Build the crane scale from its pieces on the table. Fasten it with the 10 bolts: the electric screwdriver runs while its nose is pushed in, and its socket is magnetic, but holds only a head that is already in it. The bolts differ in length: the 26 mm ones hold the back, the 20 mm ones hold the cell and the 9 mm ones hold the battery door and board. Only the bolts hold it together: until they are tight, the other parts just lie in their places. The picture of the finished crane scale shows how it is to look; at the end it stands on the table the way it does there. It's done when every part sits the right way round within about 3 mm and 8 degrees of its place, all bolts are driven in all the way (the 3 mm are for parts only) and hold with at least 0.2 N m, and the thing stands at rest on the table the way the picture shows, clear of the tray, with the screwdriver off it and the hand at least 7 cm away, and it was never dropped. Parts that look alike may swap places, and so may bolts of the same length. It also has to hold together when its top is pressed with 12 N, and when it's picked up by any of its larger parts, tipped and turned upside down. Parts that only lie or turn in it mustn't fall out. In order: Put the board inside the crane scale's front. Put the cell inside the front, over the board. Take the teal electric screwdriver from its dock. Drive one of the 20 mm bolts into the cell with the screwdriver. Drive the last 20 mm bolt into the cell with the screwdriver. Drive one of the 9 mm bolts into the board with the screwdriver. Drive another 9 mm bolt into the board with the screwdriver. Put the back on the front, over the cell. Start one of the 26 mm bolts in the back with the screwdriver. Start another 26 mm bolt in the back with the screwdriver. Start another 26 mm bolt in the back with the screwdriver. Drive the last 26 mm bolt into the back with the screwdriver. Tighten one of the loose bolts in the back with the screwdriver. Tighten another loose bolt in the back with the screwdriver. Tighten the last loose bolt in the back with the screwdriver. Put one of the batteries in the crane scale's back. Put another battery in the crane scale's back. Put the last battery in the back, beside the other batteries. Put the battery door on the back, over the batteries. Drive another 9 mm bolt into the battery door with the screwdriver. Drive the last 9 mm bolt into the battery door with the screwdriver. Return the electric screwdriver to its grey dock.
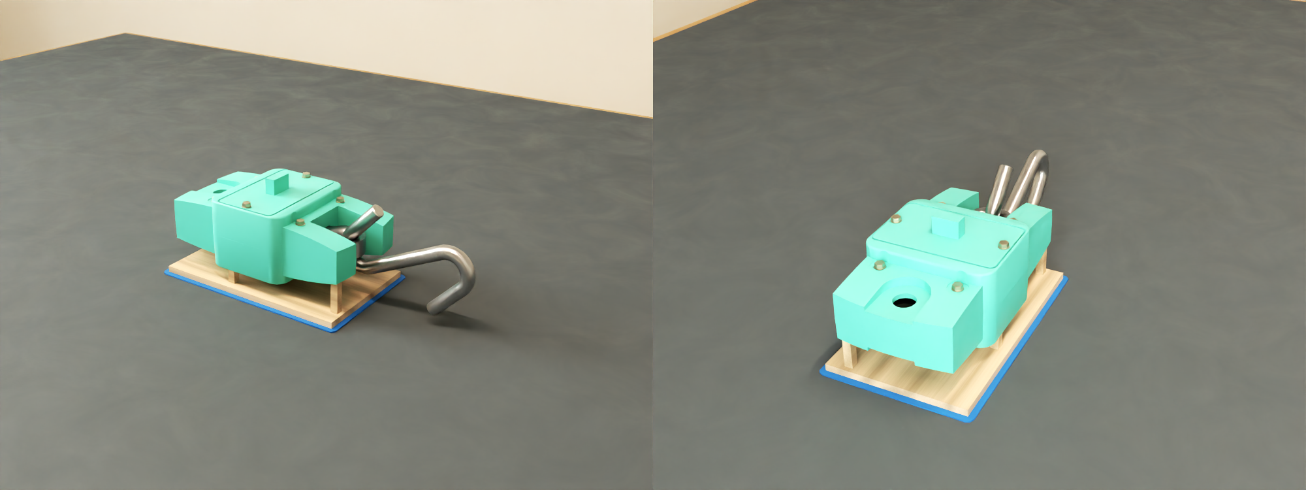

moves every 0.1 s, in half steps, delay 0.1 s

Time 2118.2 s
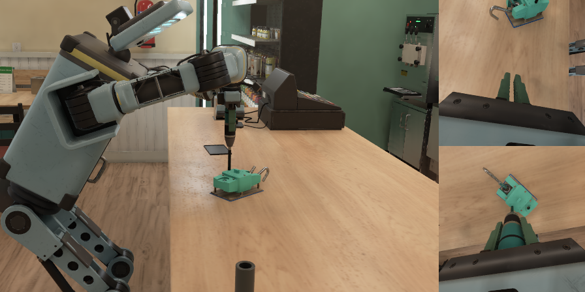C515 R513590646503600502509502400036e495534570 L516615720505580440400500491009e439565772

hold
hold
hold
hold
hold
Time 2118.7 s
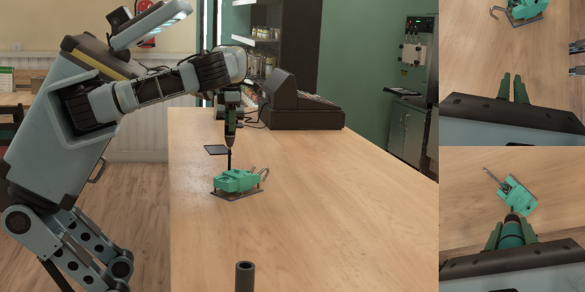C515 R513590646503600502509502400036e495534570 L516615720505580440400500491009e439565772

hold
hold
hold
hold
hold
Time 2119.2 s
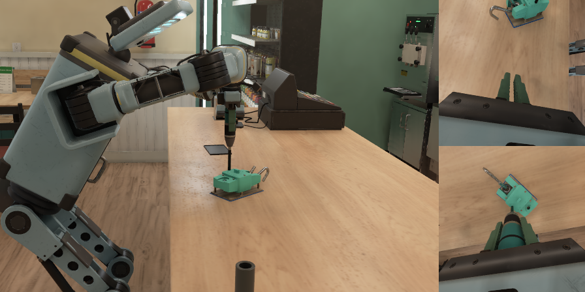C515 R513590646503600502509502400036e495534570 L516615720505580440400500491009e439565772

hold
hold
hold
hold
hold
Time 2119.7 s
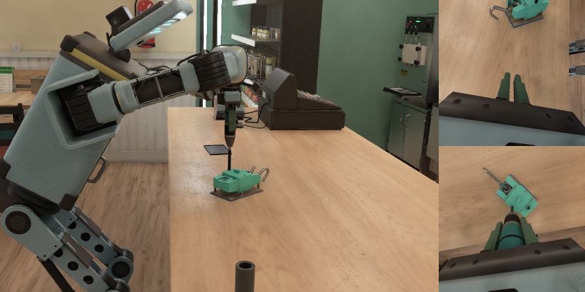C515 R513590646503600502509502400036e495534570 L516615720505580440400500491009e439565772

hold
hold
hold
hold
hold
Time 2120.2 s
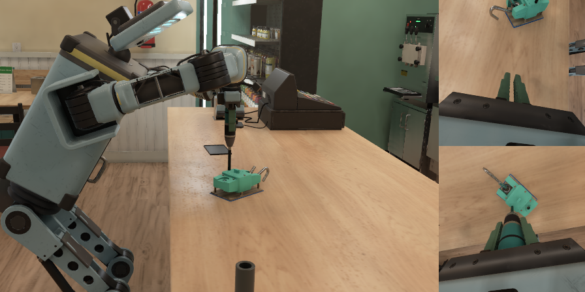C515 R513590646503600502509502400036e495534570 L516615720505580440400500491009e439565772

hold
hold
hold
hold
hold
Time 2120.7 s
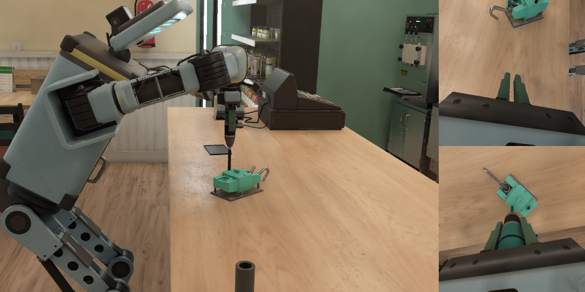C515 R513590646503600502509502400036e495534570 L516615720505580440400500491009e439565772

hold
hold
hold
hold
hold
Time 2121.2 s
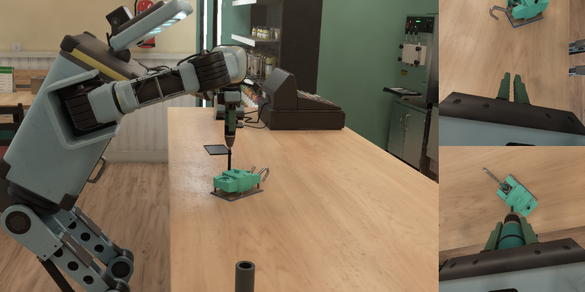C515 R513590646503600502509502400036e495534570 L516615720505580440400500491009e439565772

hold
hold
hold
hold
hold
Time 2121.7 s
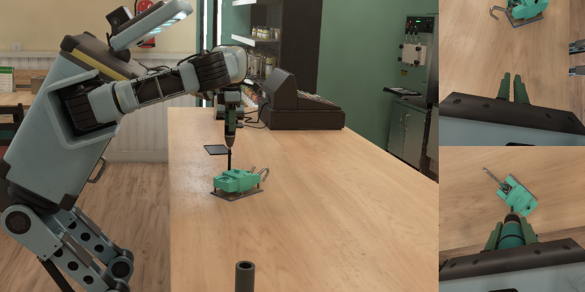C515 R513590646503600502509502400036e495534570 L516615720505580440400500491009e439565772

R500504498
R500502498
R500500500
R500500500
R500498500
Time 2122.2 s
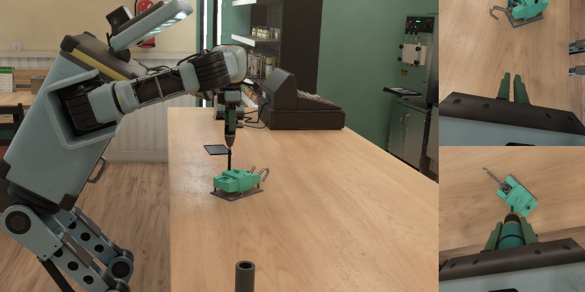C515 R513589646503600502509502400036e495534570 L516615720505580440400500491009e439565772

hold
R500496498
R500498498
R500500500
R498502500
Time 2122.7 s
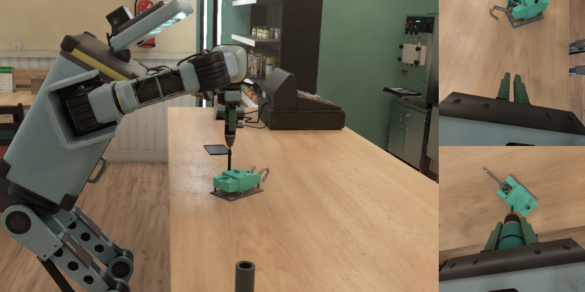C515 R513589646503600502509502400036e495534570 L516615720505580440400500491009e439565772

R498506500
R500508500
R500508500
hold
hold
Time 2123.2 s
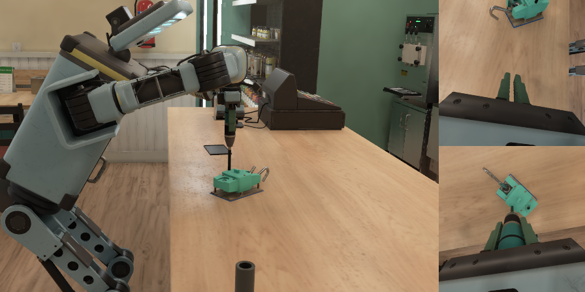C515 R513590646503600502509502400036e495534570 L516615720505580440400500491009e439565772

hold
hold
hold
hold
hold
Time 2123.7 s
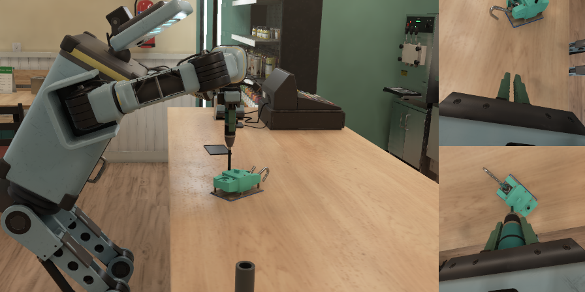C515 R513590646503600502509501400036e495534570 L516615720505580440400500491009e439565772

hold
hold
hold
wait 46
R500502498
R500498498
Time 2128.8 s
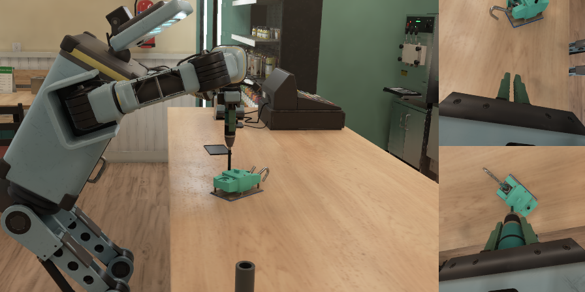C515 R513590646503600502509501400036e495534570 L516615720505580440400500491009e439565772

R500492496
R500488496
R500474496
R500462492
R501464480498504500500
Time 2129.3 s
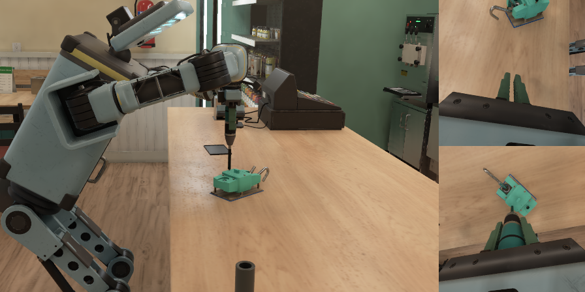C515 R513587646502600502509502400036e495533569 L516615720505580440400500491009e439565772

R503470460500508500500
R504482432500512500500e490488435
R504492410500516502500
R504496402500516502500
R502496400500516500500e476500409
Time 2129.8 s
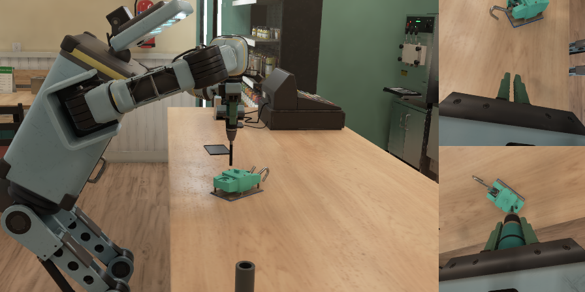C515 R514581631502600501500501400036e493530556 L516615720505580440400500491009e439565772

R500494396500518500500 L500500500
R499492392498518502500
R501494390498518502500e458508412
R503498392500518500500
R503498392500518500500
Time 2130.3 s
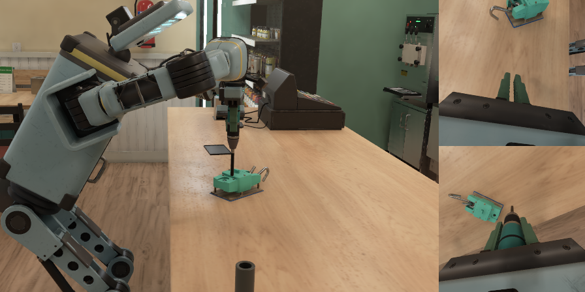C515 R514581602502600501484501401036e484532531 L516615720505580440400500491009e439565772

R505496391498518500500e449516427
R505496393498518500500
R504494396500518502500
R503492394500518502500e446518445
R505492393498518500500
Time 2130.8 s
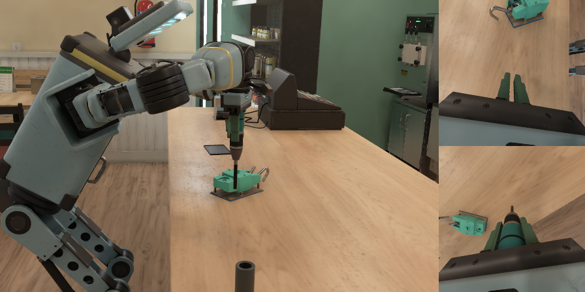C515 R515580572502600501467501406036e470538510 L516615720505580440400500491009e439565772

R504494398498518500500
R502496400500518500500
R502496398500518500500
R500496396498518500500e452516471
R500494396498518500500
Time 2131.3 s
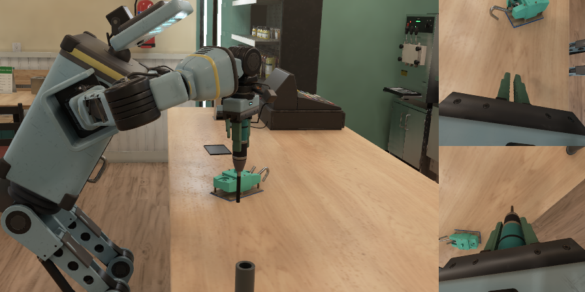C515 R516579543502600500451501413036e456544499 L516615720505580440400500491009e439565772

R502492398500518500500
R504494396500518500500
R503498394498518500500
R503498392498518500500
R503498392498518500500e484502493
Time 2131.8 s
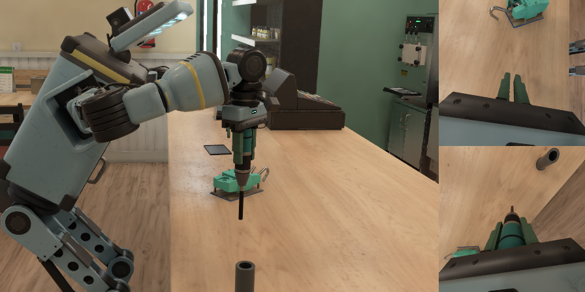C515 R517579511501600499435500424036e445549493 L516615720505580440400500491009e439566772

R501498392498518500500
R499496394498518498500
R500496398498518500500
R502492404498516500500
R505490418498514500500
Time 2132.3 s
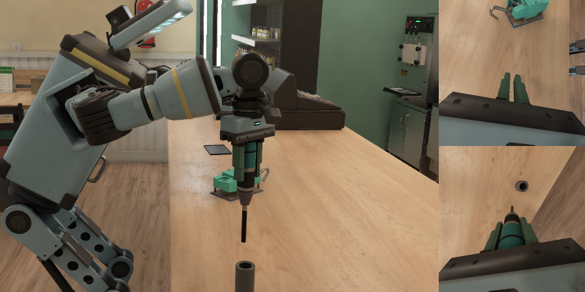C515 R516579484501600499424500435036e444549492 L516615720505580440400500491009e439565772

R504490432498512498500
R505494452498508498500
R506496472
R505496488500502500500
hold
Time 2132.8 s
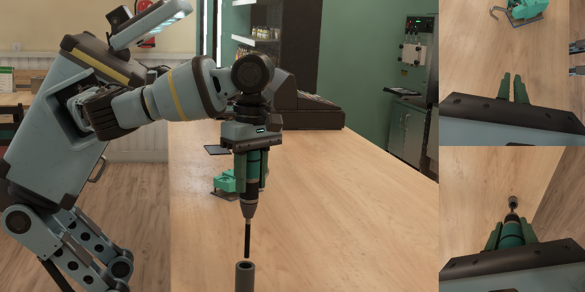C515 R517578467501600498418500442036e448547494 L516615720505580440400500491009e439565772

hold
hold
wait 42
R498498500
R498502502
R496506500
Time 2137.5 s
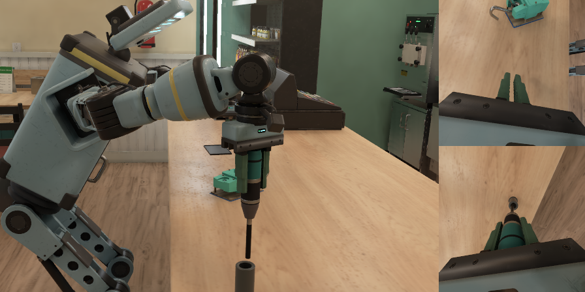C515 R517578467501600499418500443036e449547494 L516615720505580440400500491009e439565772

R496510498
R496516498
R494522498
R494530496
R494542496
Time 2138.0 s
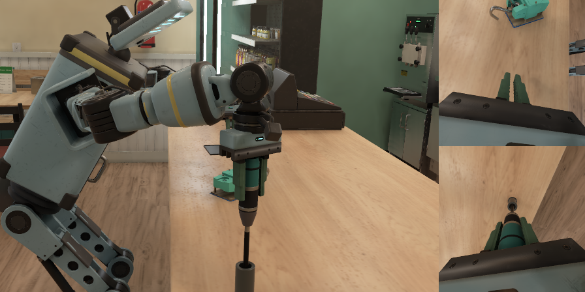C515 R516582466501600499418500443036e446549493 L516615720505580440400500491009e439565772

R496554498
R498564498
R502560500
R502552502
R500538502
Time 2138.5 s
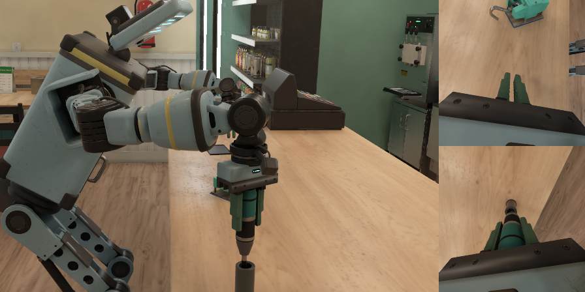C515 R516598466501600499418500443036e443554491 L516615720505580440400500491009e439565772

R500524502
R500514500
R500510500
R500506498
R498502498498500500520
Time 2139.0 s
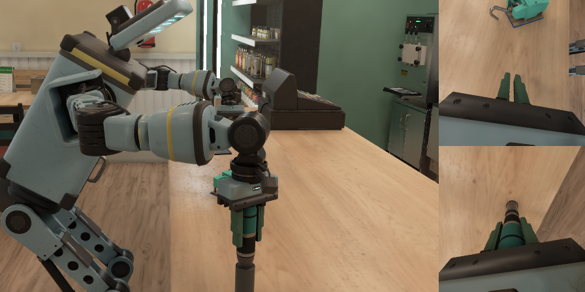C515 R516605466501600499418501443036e442556491 L516615720505580440400500491009e439565772

R498502498
hold
hold
hold
hold
hold
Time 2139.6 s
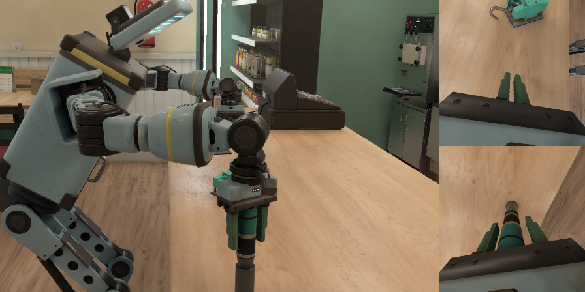C515 R516606466501600498418500443056e442556491 L516615720505580440400500491009e439565772

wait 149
L500500500500500500540
R500492500 L500500500500500500540
R500482500 L500500500500500500540
R500464500 L500500500500500500530
R500446498
R502430500
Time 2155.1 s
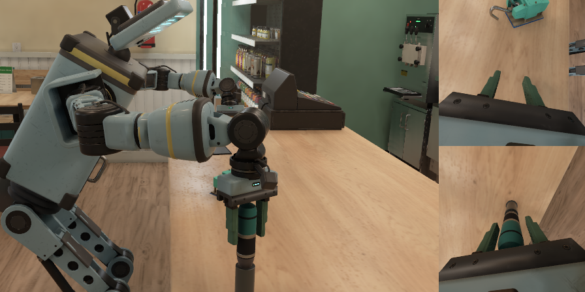C515 R516601466501600498418500443056e442555491 L516615720505580440400500491055e439565772

R502422502
R500430504
R500444502
R500462500
R500478500
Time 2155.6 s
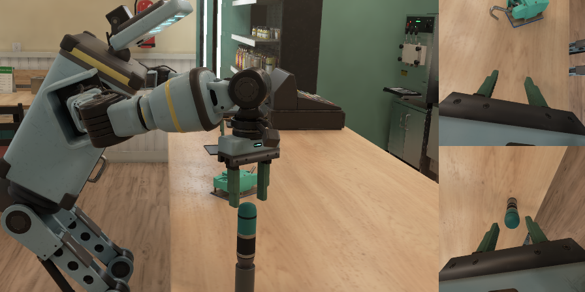C515 R516582466502600498418500443056e447550493 L516615720505580440400500491056e439565772

hold
R500498502
hold
hold
hold
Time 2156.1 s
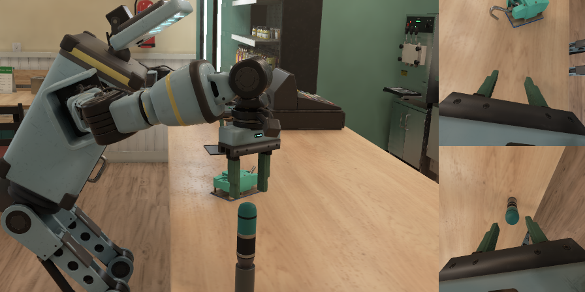C515 R516580467501600498418500443056e447549493 L516615720505580440400500491056e439565772

hold
hold
hold
hold
hold
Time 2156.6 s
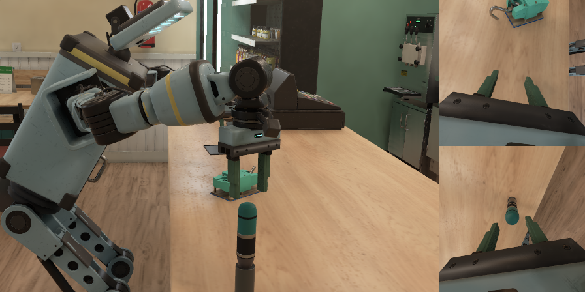C515 R516580467501600498418500443056e447549493 L516615720505580440400500491056e439565772

hold
hold
hold
hold
hold
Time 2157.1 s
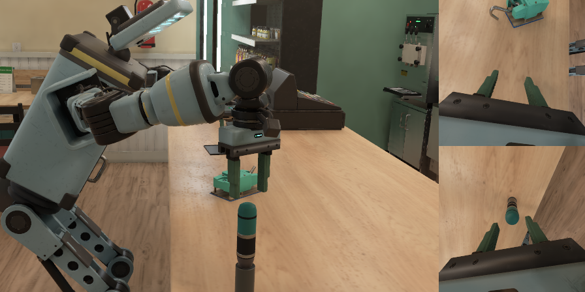C515 R516580467501600498418500443056e447549493 L516615720505580440400500491056e439565772

done
